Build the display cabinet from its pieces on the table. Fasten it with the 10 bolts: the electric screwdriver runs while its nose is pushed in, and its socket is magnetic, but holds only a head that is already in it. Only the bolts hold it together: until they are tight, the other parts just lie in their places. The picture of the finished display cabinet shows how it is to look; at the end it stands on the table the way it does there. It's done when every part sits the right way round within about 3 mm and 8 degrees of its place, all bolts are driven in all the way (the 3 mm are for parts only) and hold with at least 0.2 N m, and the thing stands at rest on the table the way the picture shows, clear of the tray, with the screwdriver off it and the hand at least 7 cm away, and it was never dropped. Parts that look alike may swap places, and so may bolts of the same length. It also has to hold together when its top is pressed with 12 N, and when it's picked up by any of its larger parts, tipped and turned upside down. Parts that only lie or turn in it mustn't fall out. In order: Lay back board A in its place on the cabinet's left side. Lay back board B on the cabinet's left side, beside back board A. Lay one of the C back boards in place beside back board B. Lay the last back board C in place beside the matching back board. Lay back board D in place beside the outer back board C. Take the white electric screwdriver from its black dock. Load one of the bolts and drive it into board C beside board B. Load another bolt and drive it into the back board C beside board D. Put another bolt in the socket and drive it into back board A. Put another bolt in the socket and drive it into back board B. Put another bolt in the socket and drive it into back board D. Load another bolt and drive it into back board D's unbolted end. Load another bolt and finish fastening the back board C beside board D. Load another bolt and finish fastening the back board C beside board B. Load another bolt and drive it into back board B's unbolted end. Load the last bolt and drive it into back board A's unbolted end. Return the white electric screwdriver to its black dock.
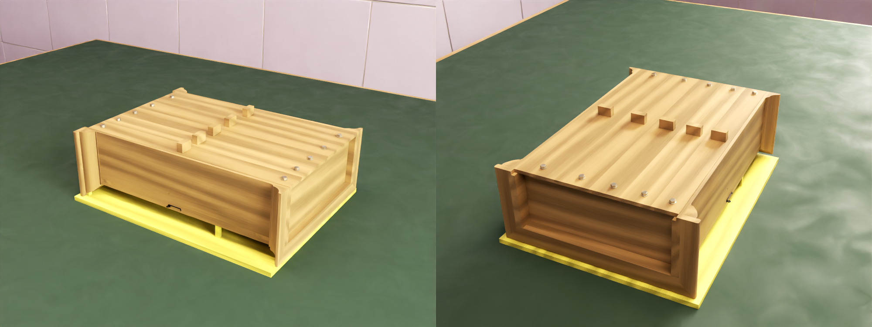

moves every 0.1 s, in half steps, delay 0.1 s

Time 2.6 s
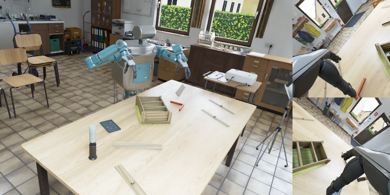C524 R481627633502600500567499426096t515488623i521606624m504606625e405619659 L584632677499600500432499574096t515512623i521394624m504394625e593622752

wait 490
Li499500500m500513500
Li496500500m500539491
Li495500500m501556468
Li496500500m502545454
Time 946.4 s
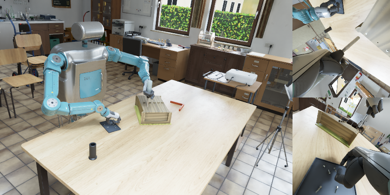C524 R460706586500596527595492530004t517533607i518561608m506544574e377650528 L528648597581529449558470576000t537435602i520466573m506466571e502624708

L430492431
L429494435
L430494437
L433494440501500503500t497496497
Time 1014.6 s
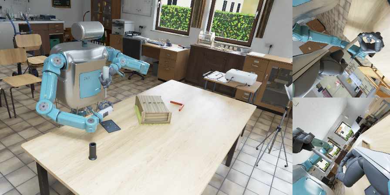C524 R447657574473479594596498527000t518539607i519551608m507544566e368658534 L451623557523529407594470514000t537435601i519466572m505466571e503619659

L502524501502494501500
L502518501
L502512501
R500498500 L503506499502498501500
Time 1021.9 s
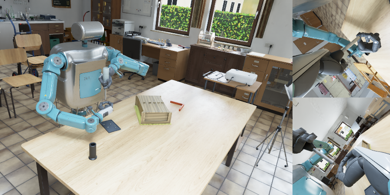C524 R447657573473479594596498527000t518540606i519550607m507544566e368658534 L453623557532530410593470524000t537435602i519466572m505466571e502621658

R513504468498500499500t500497500i499506500 L542510518505494497500t498496497
R516510459489504496500t500494501i499509501m500498505 L566516524505492497500
R515514461479508493500t500494501i499508501m500498505 L579522528507490498500
R508522482469512492500 L587522531507488498500
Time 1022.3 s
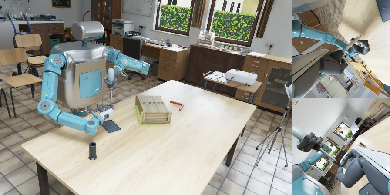C524 R450659566476487596597498524000t518535607i518558608m507543571e372655532 L466627562538532413590468528000t537434601i520466572m505466571e505621668

R502528507461514491500m500500502 L589520531508488496500
R499532521456516492500m500501502 L591522532508488496500
R499532523456516492500 L592524533509488499500
R499532523456516494500 L592524533509488499500
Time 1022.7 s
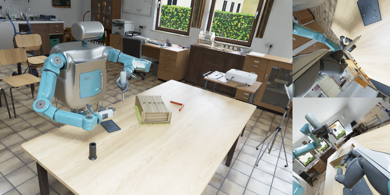C524 R450667569487519597599498514003t518534607i518560608m507543573e364653529 L486632569546534418587464534000t537434601i520466572m505466571e507619681

R501532523455516496500 L593522531508488496500
R501534523455516496500 L590522534508488496500e500488544
R501534523455516496500 L589522536509488499500
R498534525456516498500 L592520534509488499500
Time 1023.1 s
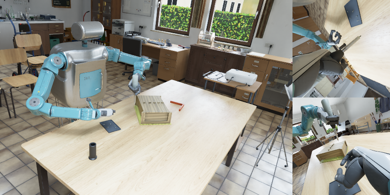C524 R451676573499551586600498502003t518534607i518560608m507543574e357648526 L507637576554537424583461540000t537434601i520466572m505466571e507618691

R496534526456516500500 L593520531507488498500
R497534528455516502500 L594520529507488498500
R499534529455516502500 L592520526509488499500
R501536528454516504500 L592520528509488499500t497497499
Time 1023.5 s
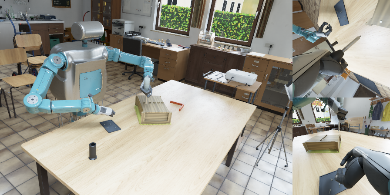C524 R451685579506576565600499491003t518534607i518560608m507543574e357646524 L527642582561539431578457545000t537434601i520466572m505466571e507617695

R502538526456516505500 L591520532507488498500
R502538526456516507500 L592520533507486498500
R503536528453516508500 L593518531509486499500e502496492
R505536529455518508500 L591520530509488499500
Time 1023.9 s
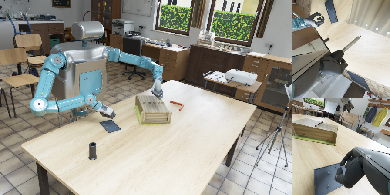C524 R451694584508593536598499480003t518534607i518560608m507543574e363656532 L548647589568542439573454550000t537435602i520466572m505466571e507618694

R503538528457516509500 L589522531507488498500
R501542521466512508500 L573528526507490498500
R501544511479508506500 L555534518506492500500
R499538502491504503500 L531534508
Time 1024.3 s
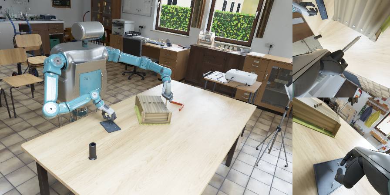C524 R452703588505599513596499471003t518534607i518560608m507543574e371664542 L565654595572543446569450552000t537435602i520466572m505466571e507620690

R501526498496500501500 L510530503
R501514498 L499518502
hold
hold
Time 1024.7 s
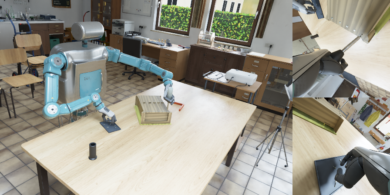C524 R452706587504599511596499471003t518534607i518560608m507543574e371665543 L566658595572543446569450553000t537435602i520466572m505466571e507622689

hold
hold
hold
hold
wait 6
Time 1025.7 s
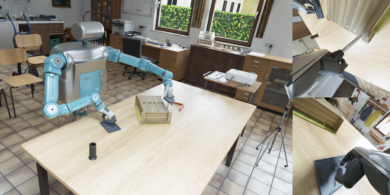C524 R452706587504599511596499471003t518534607i518560608m507543574e371665543 L566658595573543446569450553000t537435602i520466572m505466571e507622689

hold
hold
hold
hold
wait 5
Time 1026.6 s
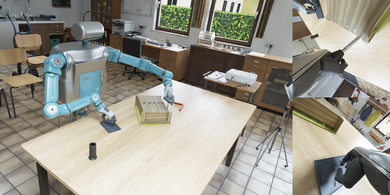C524 R452706587504599511596499471003t518534607i518560608m507543574e371665543 L566658595573543446569450553000t537435602i520466572m505466571e507622689

hold
hold
hold
hold
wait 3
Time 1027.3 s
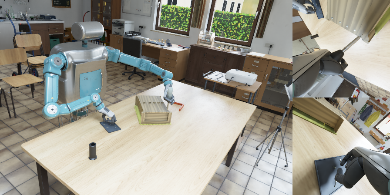C524 R452706587504599511596499471003t518534607i518560608m507543574e371665543 L566658595573543446569450553000t537435602i520466572m505466571e507622689

hold
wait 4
L499502502
L498506506
L498508506
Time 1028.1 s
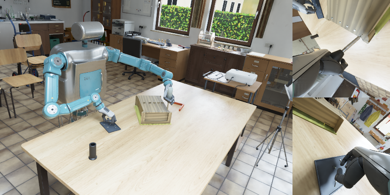C524 R452706587504599511596499471003t518534607i518560608m507543574e371665543 L566659596573543446569450553000t537435602i520466572m505466571e506622690

L499506504
L500504500
L500504500
hold
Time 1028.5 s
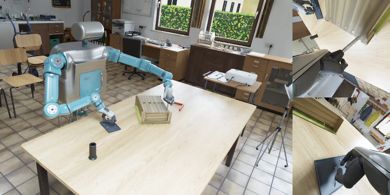C524 R452706587504599511596499471003t518534607i518560608m507543574e371665543 L566660596573543446569450553000t537435602i520466572m505466571e506623690

L499502502
hold
hold
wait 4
L499500502498500499500
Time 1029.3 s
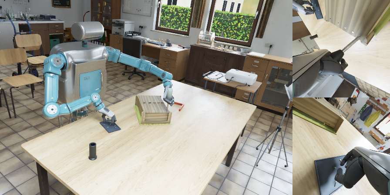C524 R452706587504599511596499471003t518534607i518560608m507543574e371665543 L566661596572544447569450553000t537435602i520466572m505466571e506623690

L499496510489500501500e496502520
L500492519480500504500
R499500502 L504492527473502506500
L505490529471502505500
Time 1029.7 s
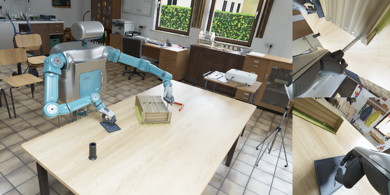C524 R452706587504599511596499471003t518534607i518560608m507543574e371664543 L567659600572538441570459559000t537435602i519466572m505466571e505625695

L506490527472500503500
L505492523476498503500
L504500514487500502500
L501504504m501491484
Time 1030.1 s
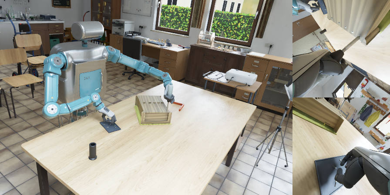C524 R452706587504599511596499471003t518534607i518560608m507543574e371664543 L568658604571529436570471565000t537435602i520466572m506466571e502630701

L500508500
L500512500
L500514500
L500514500
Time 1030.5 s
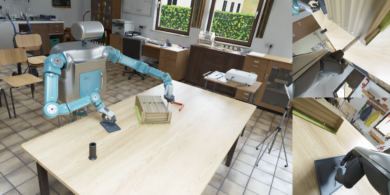C524 R452706587504599511596499471003t518534607i518560608m507543574e371664543 L568659604571529436571471565000t537435602i519466572m506466571e502631700

L498514499
hold
hold
L498512499
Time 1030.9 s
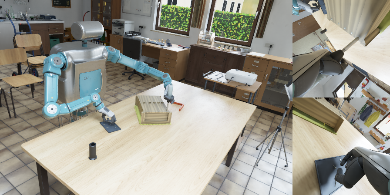C524 R452706587504599511596499471003t518534607i518560608m507543574e371664543 L568659604571530436571471565000t537435602i519466572m506466571e502631700

hold
hold
L500512500
Li501490483
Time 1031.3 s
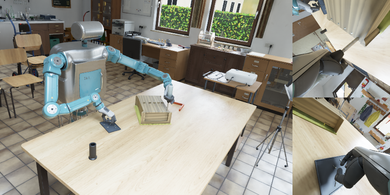C524 R452706587504599511596499471003t518534607i518560608m507543574e371664543 L568659604571530436571471565000t537435602i519466572m506466571e502631700

hold
hold
L497512501
hold
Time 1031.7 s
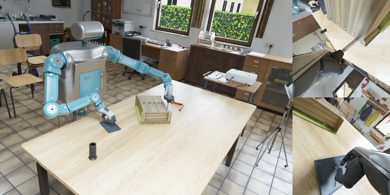C524 R452706587504599511596499471003t518534607i518560608m507543574e371664543 L567659604571530436571471565000t536435602i519466572m505466571e502631700

Li502490483m501492483
L498512499
hold
hold
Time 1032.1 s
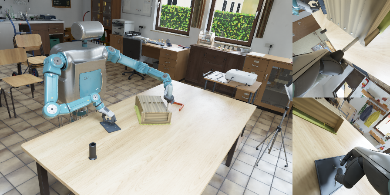C524 R452706587504599511596499471003t518534607i518560608m507543574e371664543 L567659604571530436571471565000t536435602i519466572m505466571e502631700

hold
L498512499
Li503491483
hold
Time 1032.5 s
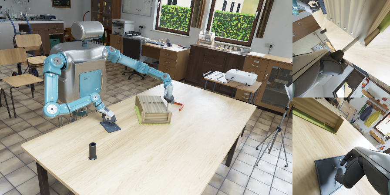C524 R452706587504599511596499471003t518534607i518560608m507543574e371664543 L567660604571530436571471565000t536435602i519466572m505466571e502631700

L499512502
Lt497496498
hold
L498512499
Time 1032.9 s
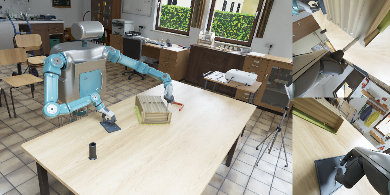C524 R452706587504599511596499471003t518534607i518560608m507543574e371664543 L567660604571529436571471565000t536435602i520466572m505466571e502631700

hold
L498510499
hold
L498512499
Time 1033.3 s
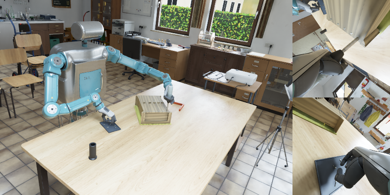C524 R452706587504599511596499471003t518534607i518560608m507543574e371664543 L567660604571530436571471565000t536435602i520466572m505466571e502631700

hold
hold
hold
hold
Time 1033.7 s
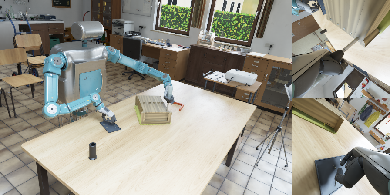C524 R452706587504599511596499471003t518534607i518560608m507543574e371664543 L567660604571529436571471565000t536435602i520466572m505466571e502631700

Lt498496498
hold
hold
L498512499
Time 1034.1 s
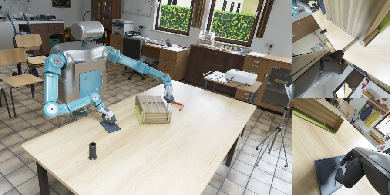C524 R452706587504599511596499471003t518534607i518560608m507543574e371664543 L567660604571529436571471565000t537435602i520466572m505466571e502631700

hold
hold
hold
Li502490483
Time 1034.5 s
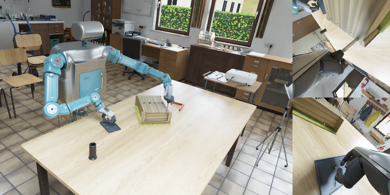C524 R452706587504599511596499471003t518534607i518560608m507543574e371664543 L567660604571529436570471565000t537435602i520466572m506466571e501632700

hold
hold
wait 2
L497506501
L497500501
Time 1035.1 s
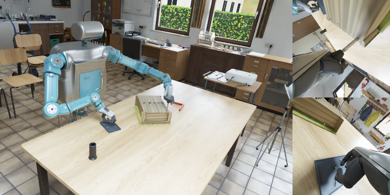C524 R452706587504599511596499471003t518534607i518560608m507543574e371664543 L567660604571529436571471565000t537435602i520466572m506466571e501631700

L497498501
L498500499
L498500499
Lm500492484
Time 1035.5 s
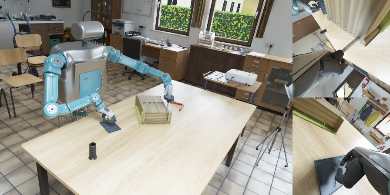C524 R452706587504599511596499471003t518534607i518560608m507543574e371665543 L567659604571529436571471565000t537435602i520466572m506466571e502631701

L498494499
L500486500
L501476498e504484506
L501466498
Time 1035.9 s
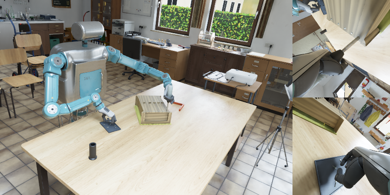C524 R452706587504599511596499471003t518534607i518560608m507543574e371665543 L567657604571528436570471565000t537435602i520466572m505466571e502630701

L498478499
hold
hold
hold
Lm501492484
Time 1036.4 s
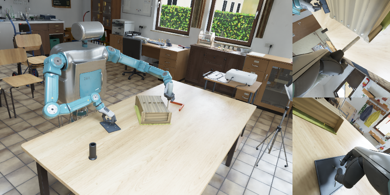C524 R452706587504599511596499471003t518534607i518560608m507543574e371665543 L567654604571528436570471565000t537435602i520466572m505466571e502629701

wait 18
Lt497496498
hold
hold
hold
hold
hold
L498496499
L489480494
L475464486
L449466470
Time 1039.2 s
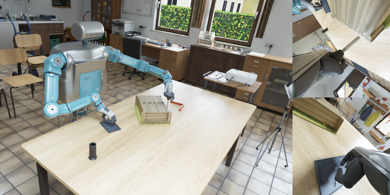C524 R452706587504599511596499471003t518534607i518560608m507543574e371665543 L565651602571528436570471565000t537435602i520466572m505466571e503627703

L426478457502502501500
L413490452502504501500i501490483e504480508
L410492454501504503500
L407494455501504503500
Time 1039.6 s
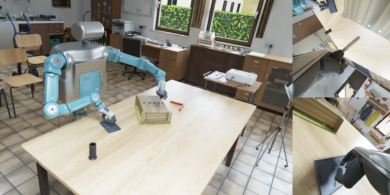C524 R452706587504599511596499471003t518534607i518560608m507543574e371665543 L547648593570529435572470563000t536435602i519466572m505466571e504623704

L407492455i502490483
R500500500 L408494453501504503500
L408494453
L411494456501504503500
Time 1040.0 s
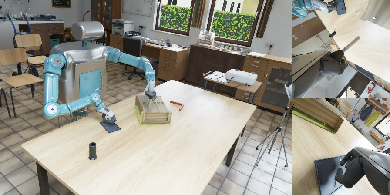C524 R452706587504599511596499471003t518534607i518560608m507543574e371665543 L527647583568530433573470561000t536435602i519466572m505466571e504624699

L414492455
L413496452
L413496452500504500500
L425494459
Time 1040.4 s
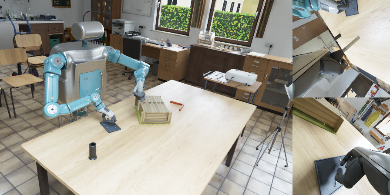C524 R452706587504599511596499471003t518534607i518560608m507543574e371665543 L508646572566529431575470559000t536435602i519466572m505466571e503631689

L439494467501502503500
L453494476
L467496485m501491484
L484498492i503490483
